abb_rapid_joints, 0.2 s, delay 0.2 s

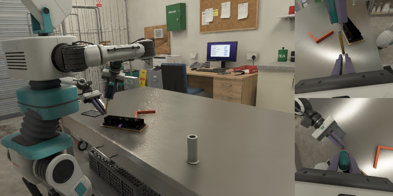R joints 92 24 -99 98 -81 59 31, 447 32 152, 0 40 -92, 63 -71 -31, 30. L joints 58 51 -85 91 -63 46 -73, 450 97 37, 0 -74 -68, -100 0 0, 12. Torso joints 360. Base. Camera -490 -983 472, 77 59 -25, 59 -80 -6
T_ROB_R: MoveAbsJ [92.2,24.3,-99.0,97.5,-81.3,59.1,31.4], vmax, fine, tool0;
T_ROB_R: g_MoveTo 30.2;
T_ROB_L: MoveAbsJ [58.3,50.6,-84.7,91.5,-63.1,45.8,-73.4], vmax, fine, tool0;
T_ROB_L: g_MoveTo 11.8;
Set_torso [359.6];
Set_base [0.0,0.0,0.0];

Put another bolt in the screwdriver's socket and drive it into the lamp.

T_ROB_R: MoveAbsJ [92.2,24.6,-98.7,97.3,-80.7,59.5,30.2], vmax, fine, tool0;
T_ROB_R: g_MoveTo 0.0;
T_ROB_L: MoveAbsJ [58.0,51.4,-84.1,91.2,-62.2,47.0,-75.0], vmax, fine, tool0;
